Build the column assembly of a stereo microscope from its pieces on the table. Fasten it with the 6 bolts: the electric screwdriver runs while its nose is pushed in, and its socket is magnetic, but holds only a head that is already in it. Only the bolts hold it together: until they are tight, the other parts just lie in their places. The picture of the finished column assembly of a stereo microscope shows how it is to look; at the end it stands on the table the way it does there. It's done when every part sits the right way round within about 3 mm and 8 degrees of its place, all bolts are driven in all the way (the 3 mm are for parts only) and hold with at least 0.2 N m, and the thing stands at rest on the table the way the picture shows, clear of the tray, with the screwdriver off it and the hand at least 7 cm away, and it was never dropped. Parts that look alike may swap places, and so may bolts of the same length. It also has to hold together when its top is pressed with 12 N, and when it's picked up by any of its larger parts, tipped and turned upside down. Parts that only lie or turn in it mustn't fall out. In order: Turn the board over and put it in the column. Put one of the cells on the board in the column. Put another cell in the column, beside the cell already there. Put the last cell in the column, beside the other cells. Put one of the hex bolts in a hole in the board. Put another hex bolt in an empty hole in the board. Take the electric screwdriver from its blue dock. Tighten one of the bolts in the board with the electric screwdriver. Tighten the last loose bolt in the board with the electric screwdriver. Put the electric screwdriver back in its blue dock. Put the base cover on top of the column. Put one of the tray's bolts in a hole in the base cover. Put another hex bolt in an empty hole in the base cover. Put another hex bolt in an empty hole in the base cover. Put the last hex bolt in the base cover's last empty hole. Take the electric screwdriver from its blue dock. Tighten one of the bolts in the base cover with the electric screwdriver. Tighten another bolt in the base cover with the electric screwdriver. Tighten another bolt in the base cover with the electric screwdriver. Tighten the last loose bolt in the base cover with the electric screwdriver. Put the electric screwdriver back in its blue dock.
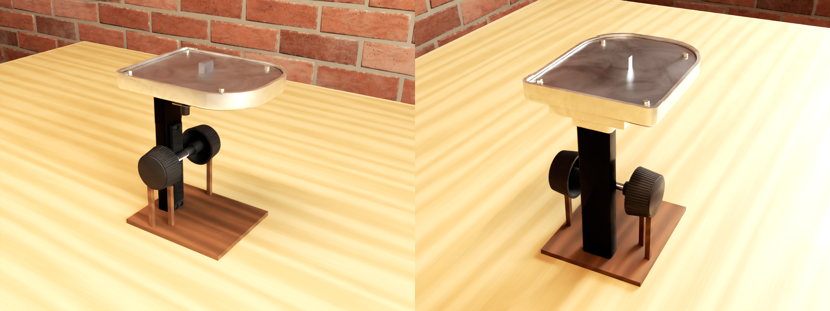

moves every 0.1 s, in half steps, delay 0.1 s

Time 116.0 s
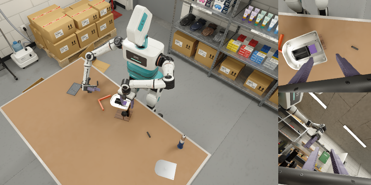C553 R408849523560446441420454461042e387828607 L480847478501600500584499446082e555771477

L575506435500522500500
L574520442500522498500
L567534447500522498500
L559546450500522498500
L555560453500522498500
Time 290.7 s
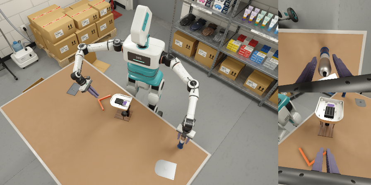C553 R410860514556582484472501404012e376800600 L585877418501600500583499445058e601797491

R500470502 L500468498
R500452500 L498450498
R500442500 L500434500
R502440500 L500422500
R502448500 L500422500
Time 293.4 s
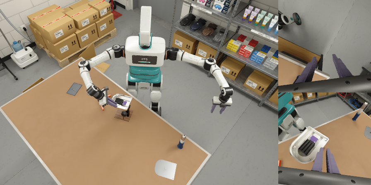C553 R458841475556582512519501402012e392795537 L658849471501600500599499490058e642788544

R514500496 L513500516500496500500 B500500580
R510500496500498500500 L508500513 B500500581
R506500499 L506500509 B500500582
R504500499 L503500506 B500500581
B500500580
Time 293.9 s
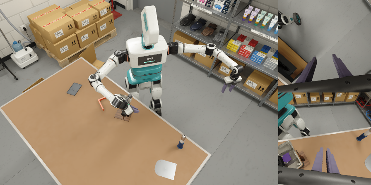C553 R501841464549582530551502414012e418795500 L691849525501600500597499523058e652789589

R496500501 L497500496 B500500578
R492500499 L496500490 B500500575
R490500500498502500500 L498500486 B500500571
R488500498500504498500 L497500482500502500500 B500500567
R483500497500504498500 L498500476500504500500 B500500562
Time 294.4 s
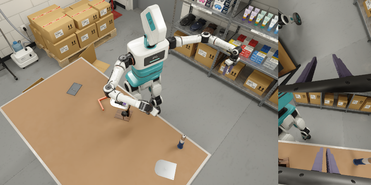C553 R541841466537582543575501433012e454795474 L703849582501600501586499552058e646788635

R481500495500504500500 L499500470500506500500 B500500555
R479500493500506500500 L499498466500506500500 B500500549
R474500492500506500500 L500498464500506500500 B500500542
R474500492500506500500 L502500461500504500500e507490468 B500500535
R472500490500506500500 L503500457502506500500 B500500527
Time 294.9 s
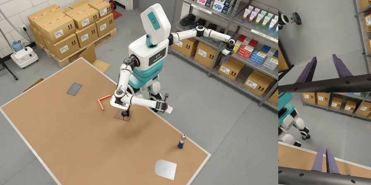C553 R560841471531582548583501445012e469795466 L703849610500600500577500563058e639787650

R472500488500506500500 L503498455502506500500 B500500519
R470500487500508500500 L503500453500508500500 B500500511
R468500487500508500500 L503500453500508500500 B502500504
R470500491500506500500 L503500457500506500500 B508500500
R480502491502504500500 L503500467500504500500 B519500499
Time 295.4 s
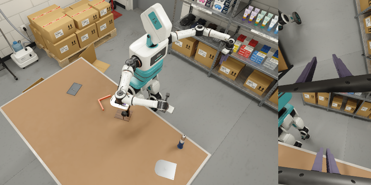C553 R558841470532582547582500443012e466795465 L703849607500600501578499562058e640786644

R491502495 L503502481 B530500500
R499502496 L504504489500502500500 B541500500
R500502498500500502500 B549500500
B556500500
R502502500 B561500501
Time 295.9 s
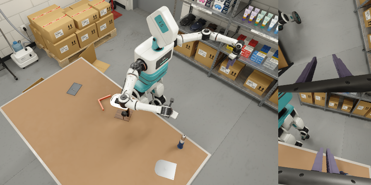C553 R571841455533582547581501442012e481795450 L719849589500600501580499560058e658786627

B564500501
B565500500
B565500500
B562500500
B557500500
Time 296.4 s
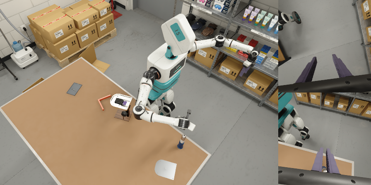C553 R595841434533582548582501442012e503795430 L742849568500600501580499561058e679786607

B550500500
B542500500
B533500500
B522500500
L498498502 B511500500
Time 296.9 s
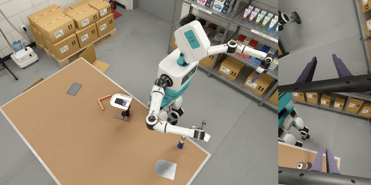C553 R615841415532582548582501442012e524795411 L763849549500600501580499561058e699786588

R496498501 L498498500 B502500496
R486498498500504498500 L500498486500502498500 B499500484
R468500491500508500500 L501498455500506500500 B499500469
R453502483500510500500 L499498427500510500500 B501500454
R447502484500512500500 L495500418502512500500 B501500443
